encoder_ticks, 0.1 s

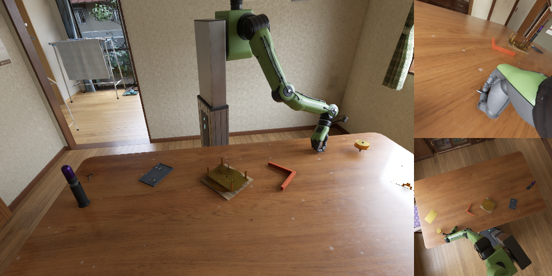R joints 10 26 57 -98 156, 316 -482 753, 6 -20 -98, -96 -28 0, 0, tips 18 39 103, 19 57 105, 7 43 68, -10 40 60. Torso joints 811. Base. Camera -546 -1190 1440, 27 82 -51, 94 -34 -6
2166,2347,2694,933,3821,0,18,39,103,19,57,105,7,43,68,-10,40,60,811,0,0,2048

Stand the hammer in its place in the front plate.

2168,2345,2684,941,3821,1,17,35,106,18,60,108,7,43,66,-10,41,59,811,0,0,2048
